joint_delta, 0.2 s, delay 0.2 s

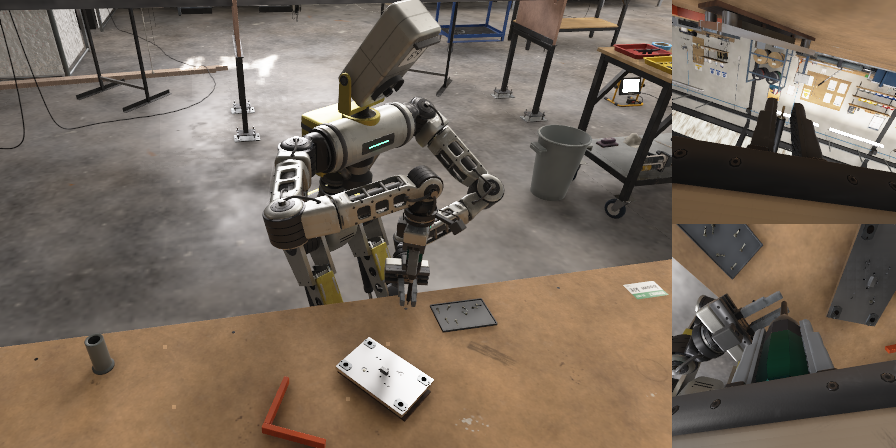R joints 92 44 -80 112 96 -100 36, 400 -160 213, 1 0 -100, 53 -85 0, 35. L joints 58 12 -110 105 -39 -59 -77, 393 -152 91, 70 -70 -11, 70 71 0, 16. Torso joints 364. Base. Camera 944 -883 925, -62 55 -57, 65 76 2

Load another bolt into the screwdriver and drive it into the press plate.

R510503508483510487483490 L500500500500501500500498 B500500500
